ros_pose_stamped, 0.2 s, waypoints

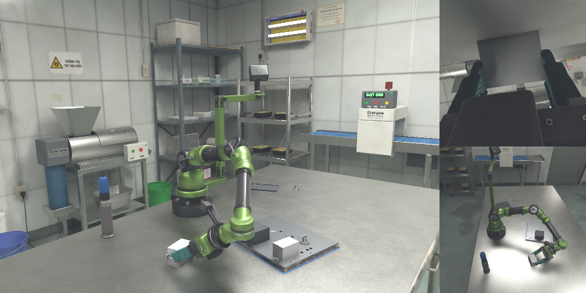R 283 -306 798, -85 -15 -51, 18 -98 -1, 66. Camera 948 -901 1259, -65 74 -18, 75 66 -2
pose: {position: {x: 0.2828, y: -0.3064, z: 0.7984}, orientation: {x: 0.864, y: 0.079, z: -0.495, w: 0.041}}
gripper: {position: 0.0655}

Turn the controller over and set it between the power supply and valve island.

pose: {position: {x: 0.2828, y: -0.3054, z: 0.8085}, orientation: {x: 0.867, y: 0.078, z: -0.491, w: 0.041}}
gripper: {position: 0.0555}
